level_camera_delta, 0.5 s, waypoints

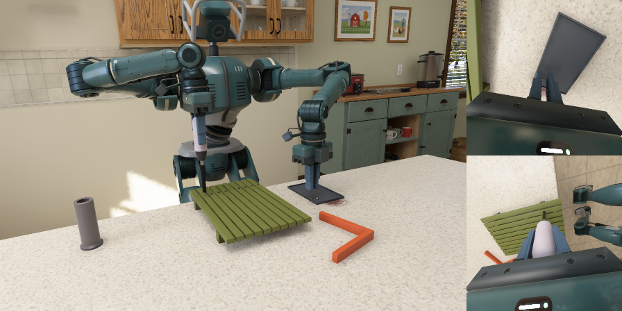R -97 146 758, 1 100 0, -37 0 93, 33. L 210 302 782, 0 100 0, 86 0 51, 10. Base. Camera 343, -1 25 97, 100 5 0

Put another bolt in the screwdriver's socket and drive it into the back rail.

R500503500500500500467 L500500500
